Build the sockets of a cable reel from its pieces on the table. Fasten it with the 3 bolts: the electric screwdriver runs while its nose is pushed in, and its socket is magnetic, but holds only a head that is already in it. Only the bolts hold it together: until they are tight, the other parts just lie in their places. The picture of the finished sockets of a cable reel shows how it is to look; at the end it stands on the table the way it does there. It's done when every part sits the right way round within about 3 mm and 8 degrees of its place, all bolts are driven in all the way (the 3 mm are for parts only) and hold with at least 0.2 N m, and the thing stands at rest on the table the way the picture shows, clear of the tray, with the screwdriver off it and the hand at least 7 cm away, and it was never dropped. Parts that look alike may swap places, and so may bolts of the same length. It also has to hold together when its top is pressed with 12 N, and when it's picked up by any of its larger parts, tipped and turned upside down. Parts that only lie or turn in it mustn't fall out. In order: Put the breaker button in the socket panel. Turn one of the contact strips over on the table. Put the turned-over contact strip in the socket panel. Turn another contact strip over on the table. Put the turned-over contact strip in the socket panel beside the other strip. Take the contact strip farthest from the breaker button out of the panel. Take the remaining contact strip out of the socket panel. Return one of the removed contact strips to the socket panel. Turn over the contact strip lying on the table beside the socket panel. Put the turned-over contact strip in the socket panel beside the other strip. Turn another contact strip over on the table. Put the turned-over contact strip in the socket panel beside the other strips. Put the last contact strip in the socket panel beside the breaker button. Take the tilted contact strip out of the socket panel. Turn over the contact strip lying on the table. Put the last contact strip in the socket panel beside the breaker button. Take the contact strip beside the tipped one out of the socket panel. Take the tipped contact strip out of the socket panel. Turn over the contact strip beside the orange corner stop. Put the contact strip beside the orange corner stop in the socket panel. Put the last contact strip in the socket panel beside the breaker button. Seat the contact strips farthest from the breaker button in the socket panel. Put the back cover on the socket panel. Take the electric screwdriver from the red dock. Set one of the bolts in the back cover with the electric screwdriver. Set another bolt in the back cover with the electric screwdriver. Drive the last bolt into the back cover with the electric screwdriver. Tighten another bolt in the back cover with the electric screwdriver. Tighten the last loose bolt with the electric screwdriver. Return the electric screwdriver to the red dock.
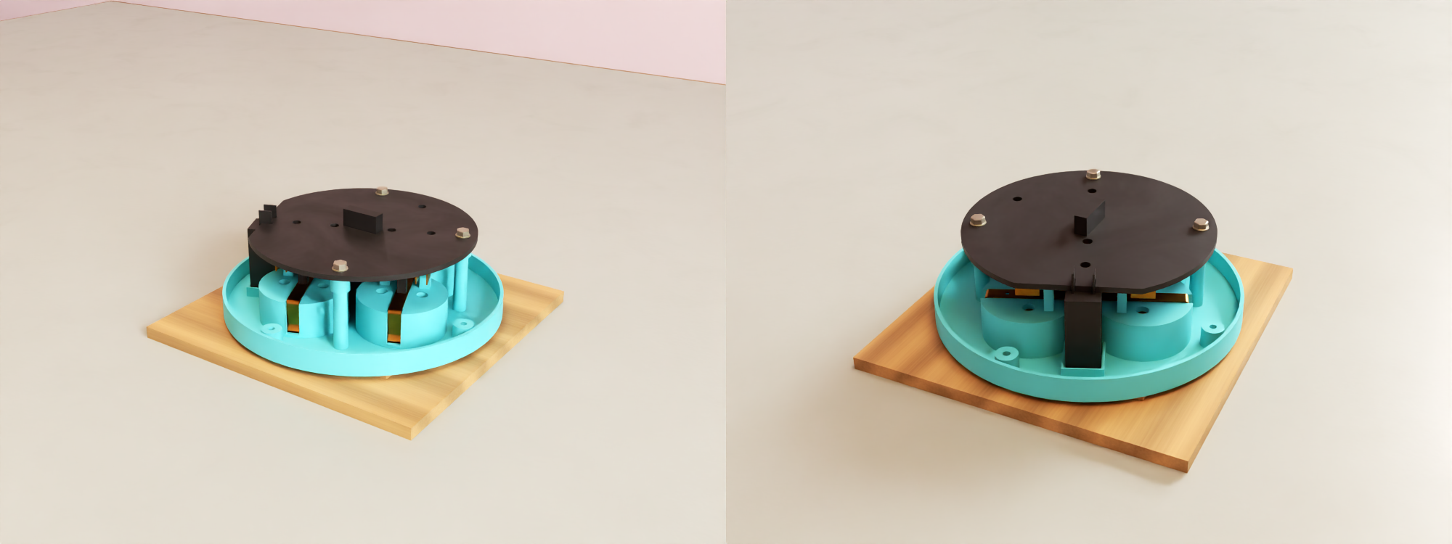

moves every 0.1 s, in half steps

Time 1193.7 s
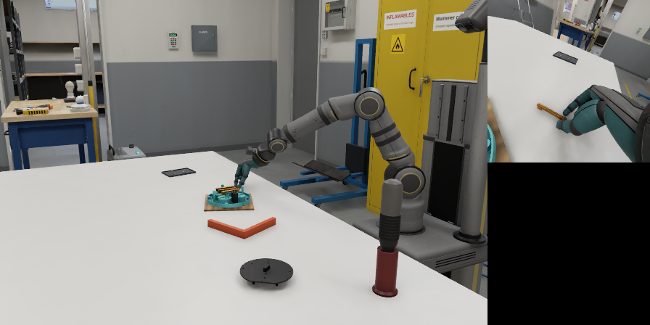C513 R491602622461590480456501590004t513528605i513551605m506537563e591529586

Rt499500500
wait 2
Rt499500499
hold
Rt500503499i500497500
Rt500506499i500497499m500500499
R498500501t501509498i501494498m500500497
hold
